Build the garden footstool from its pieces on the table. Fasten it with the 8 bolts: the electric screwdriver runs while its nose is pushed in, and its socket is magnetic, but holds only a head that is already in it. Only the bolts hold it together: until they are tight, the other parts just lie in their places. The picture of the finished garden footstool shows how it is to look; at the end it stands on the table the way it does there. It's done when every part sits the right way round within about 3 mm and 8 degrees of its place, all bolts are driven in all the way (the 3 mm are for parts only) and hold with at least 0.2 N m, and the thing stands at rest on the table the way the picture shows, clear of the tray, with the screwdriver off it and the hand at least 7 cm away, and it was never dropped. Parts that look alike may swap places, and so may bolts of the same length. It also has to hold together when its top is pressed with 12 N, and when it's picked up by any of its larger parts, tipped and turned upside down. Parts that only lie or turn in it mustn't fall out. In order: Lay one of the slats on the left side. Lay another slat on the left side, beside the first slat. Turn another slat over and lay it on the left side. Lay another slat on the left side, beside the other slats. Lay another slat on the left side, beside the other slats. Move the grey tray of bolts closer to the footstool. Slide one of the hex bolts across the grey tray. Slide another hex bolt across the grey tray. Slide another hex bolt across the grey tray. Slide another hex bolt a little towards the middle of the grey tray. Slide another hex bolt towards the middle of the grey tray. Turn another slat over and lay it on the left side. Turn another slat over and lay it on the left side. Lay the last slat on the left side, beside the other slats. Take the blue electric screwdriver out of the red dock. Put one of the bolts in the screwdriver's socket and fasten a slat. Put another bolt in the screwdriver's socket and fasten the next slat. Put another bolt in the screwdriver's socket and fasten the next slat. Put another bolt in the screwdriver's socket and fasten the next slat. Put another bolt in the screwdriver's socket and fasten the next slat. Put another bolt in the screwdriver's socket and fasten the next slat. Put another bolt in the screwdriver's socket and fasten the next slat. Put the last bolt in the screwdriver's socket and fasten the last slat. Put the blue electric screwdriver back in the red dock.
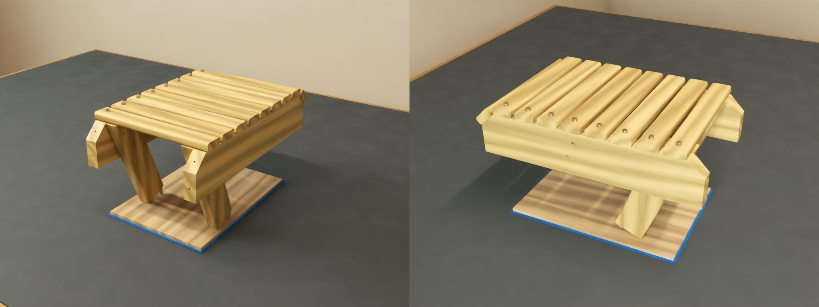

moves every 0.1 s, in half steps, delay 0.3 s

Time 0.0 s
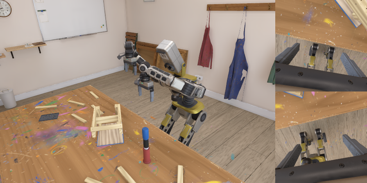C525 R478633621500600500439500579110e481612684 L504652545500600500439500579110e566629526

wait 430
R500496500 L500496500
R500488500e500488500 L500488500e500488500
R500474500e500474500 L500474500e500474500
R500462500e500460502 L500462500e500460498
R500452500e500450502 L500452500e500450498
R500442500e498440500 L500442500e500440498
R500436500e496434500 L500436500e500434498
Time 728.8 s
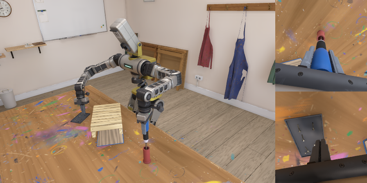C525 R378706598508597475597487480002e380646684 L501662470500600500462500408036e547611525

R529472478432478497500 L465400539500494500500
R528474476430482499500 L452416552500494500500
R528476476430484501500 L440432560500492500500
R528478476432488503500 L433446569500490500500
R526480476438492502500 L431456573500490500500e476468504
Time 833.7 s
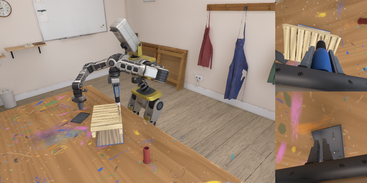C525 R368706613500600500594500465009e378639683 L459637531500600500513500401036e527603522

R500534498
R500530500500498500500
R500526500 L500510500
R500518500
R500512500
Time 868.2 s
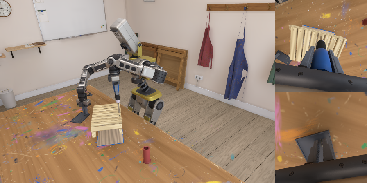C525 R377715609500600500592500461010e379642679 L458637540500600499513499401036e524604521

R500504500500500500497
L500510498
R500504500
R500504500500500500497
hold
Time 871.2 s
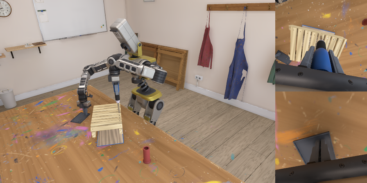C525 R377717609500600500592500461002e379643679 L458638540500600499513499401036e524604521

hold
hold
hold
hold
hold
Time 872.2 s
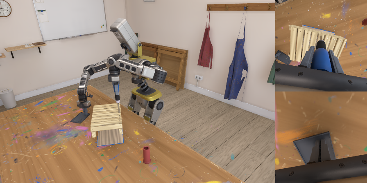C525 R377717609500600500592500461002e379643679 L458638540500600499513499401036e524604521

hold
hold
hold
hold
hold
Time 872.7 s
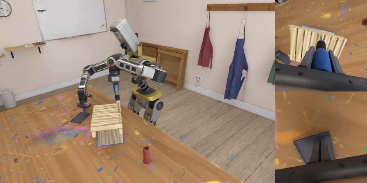C525 R377717609500600500592500461002e379643679 L458638540500600499513499401036e524604521

hold
hold
hold
hold
hold
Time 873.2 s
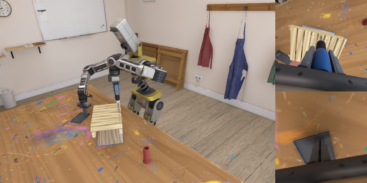C525 R377717609500600500592500461002e379643679 L458638540500600499513499401036e524604521

hold
hold
hold
hold
hold
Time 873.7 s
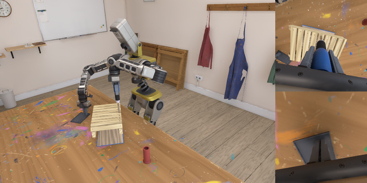C525 R377717609500600500592500461002e379643679 L458638540500600499513499401036e524604521

hold
hold
hold
hold
hold
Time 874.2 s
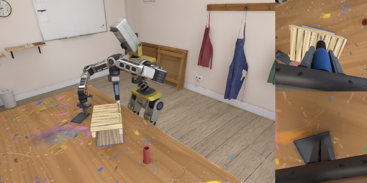C525 R377717609500600500592500461002e379643679 L458638540500600499513499401036e524604521

hold
hold
hold
R500498500 L500506500
R500486500500498498500 L502500500
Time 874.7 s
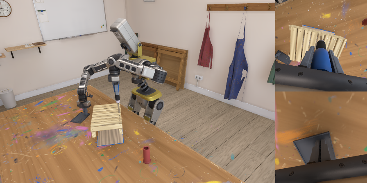C525 R377717609500600500592500461002e379643679 L458638540500600499513499401036e524604521

R504468496490494497500 L502490500
R509450487475488492500 L502480500
R517446479461482489500 L494456504e491464509
R520454471451476487500 L479428516e479430520
R522466468445474488500 L458424531e462418529
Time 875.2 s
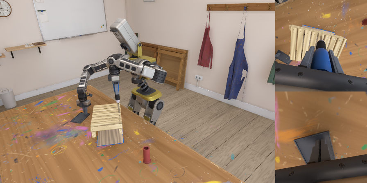C525 R377714609501600498593498463002e379642680 L458637540500600500513500401036e524604521

R522470468443474490500 L437440545
R522472468441474492500 L422460554e422450532
R520474469441476494500 L416476558
R522476470440478496500 L418488560
R522476468440480500500 L418496560
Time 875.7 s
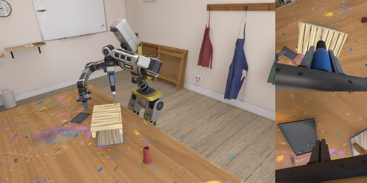C525 R383702602516589457597478489002e380641696 L450622546500600500513500401036e515589527

R522478468438484502500 L418502558
R522480468438486502500 L416510556
R520482469440488504500 L414518556
R520482467442490506500 L416524556
R520484469446494506500 L418532554
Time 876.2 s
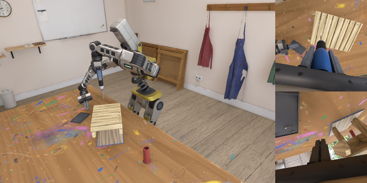C525 R388696593529554421595479521002e386650705 L428619561501600500513500401036e492583536

R518488471456496505500 L422542554
R516492473470498504500 L431552549
R512496477484500503500 L443562540e453526539
R507498485 L460564527
R504500494 L479560512
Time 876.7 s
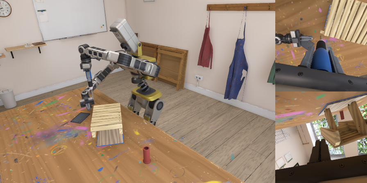C525 R393691585535512407594496534002e399671702 L405627576501600500513500401036e471586551

L492548501500500502500
L500530498
L502514500
hold
hold
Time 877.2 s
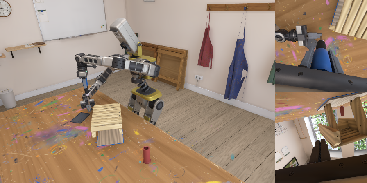C525 R395691581534506406594500534002e402674699 L396643583500600500513500401036e463593556

hold
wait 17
L500500500
L498502498
L496506496
L494510496
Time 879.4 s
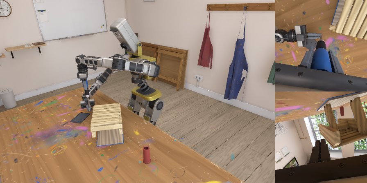C525 R395691581535506406594500535002e402674699 L396645583500600500513500401036e463594555

L494514498
L496512500
L500510500
L502508500
L502508498
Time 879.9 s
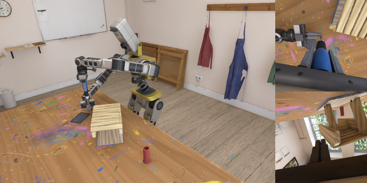C525 R395691581535506406594500535002e402674699 L395648582500600500513500401036e462595555

L502508500
L500510500
R500494500 L498512500
L498514498
L502510498
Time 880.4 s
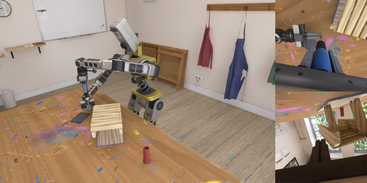C525 R395692582534507406594500535002e402674699 L395650582500600500513500401036e462596555

L504506498
L504504500
L502504502
L500504504
hold
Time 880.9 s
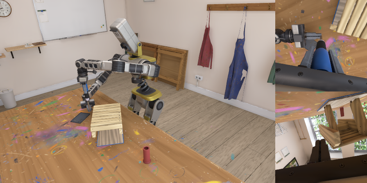C525 R395691582534507406594500535002e402674699 L395651582499600501513501401036e462597554

L498504502
L498504500
R502496498498500500508 L500502500
L502500500
R500496500 L502498500
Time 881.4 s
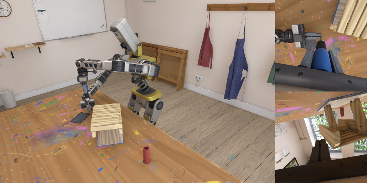C525 R395691582534507406594500534003e402674699 L395651582500600500513500401036e462597555

L500496500
hold
L500500502
hold
hold
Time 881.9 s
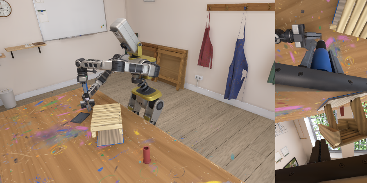C525 R395691581534506406594500535003e402674699 L395650582500600500513500401036e462597555

hold
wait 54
R500500500500500498514
R500500500500500498507
R502500500500500500497
hold
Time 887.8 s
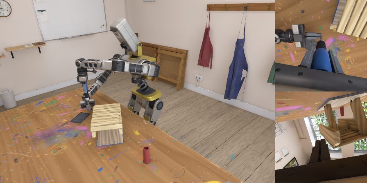C525 R395691582534506406594500535005e402674699 L395651582500600500513500401036e462597555

R500502500500500500497
hold
R498500504502500500500 L500492500
R493498515506500498497 L502482500
R485500521515502489500 L504462498
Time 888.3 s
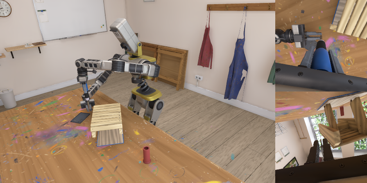C525 R395691581535506406594500535010e402674699 L395651582500600500513500401036e462597555

R477504522532504476505 L506434498
R469506516548508465500 L514414493
R467506512557514458500 L529408486
R467506508561520456500 L544412477
R466506506561526456500 L558418470
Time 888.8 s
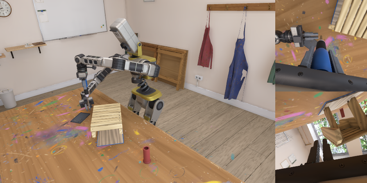C525 R391691585534518408593482531010e398669702 L396641581500600500513500401036e463594556

R466508504561530458500 L570428465
R466510504561536460500 L581444458
R466512502559540462500 L589458454e581478450
R468512500558544466500 L593472449
R470510500558548470500 L595482449
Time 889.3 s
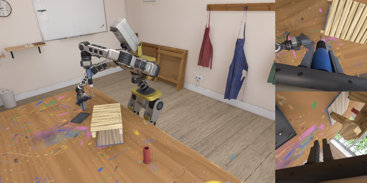C525 R382694587529554421580440489010e384647699 L410620574499600500513500401036e474583550

R470508500556552474500 L595492449
R468510502554556476500 L595502449
R468510502553558480500 L593510449
R468512500551560486500 L589522452
R470512500549564490500 L581536456e586532470
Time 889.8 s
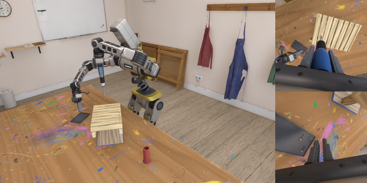C525 R374696588519582446544444430010e377633687 L435615561499600500513500401036e496581536

R472512500546564495500 L566546463
R472514500542562501500 L542548477
R474518500538556503500 L523544488
R478522500530548506500 L508532495
R484524501523534506500 L500518498
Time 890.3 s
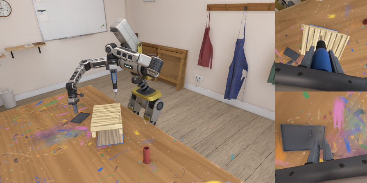C525 R365700588507598480489481402010e377626668 L456623549499600500513500401036e519589527

R492524501512518503500
R498518500504508502500
hold
R500502500
hold
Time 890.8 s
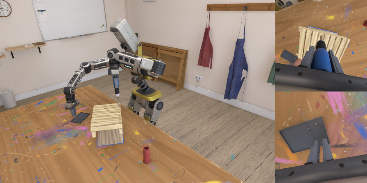C525 R361705588500600500458500409010e381627653 L457630548500600500513500401036e523593525

L500498500
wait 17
L500500500
L498504498
L498508498
L498508498
L500506500
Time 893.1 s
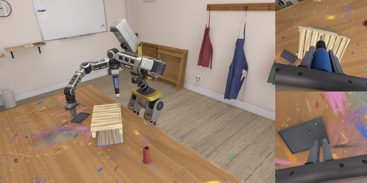C525 R361706588500600500458500409010e381627653 L457630548500600500513500401036e523594525

hold
L500502500
L500504500
L500504500
L500504500
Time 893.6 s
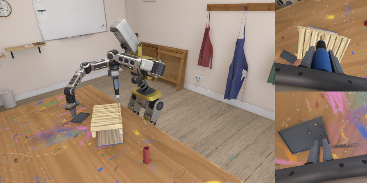C525 R361706588500600500458500409010e381627653 L457632548500600500513500401036e523594524

L500506500
hold
hold
hold
hold
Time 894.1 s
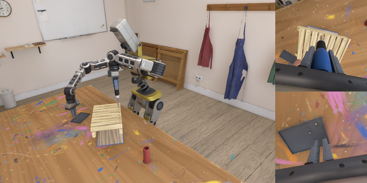C525 R361706588500600500458500409010e381627653 L457632548499600500513500401036e523595524

hold
hold
L500494500
L500492500
L500488500
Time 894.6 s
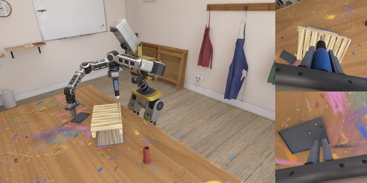C525 R361706588500600500458500409010e381627653 L457633548500600500513500401036e523595524

L500484502
L500482502
L502486500
L502492498
hold
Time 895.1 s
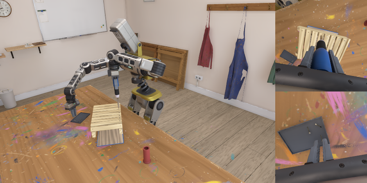C525 R361706588500600500458500409010e381627653 L457631548500600500513500401036e523594524

hold
hold
hold
hold
hold
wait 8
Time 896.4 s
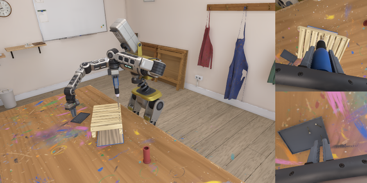C525 R361706588500600500458500409010e381627653 L457630548500600500513500401036e523594525

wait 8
L500502500
L498504500
L500506500
L500506500
L500506500
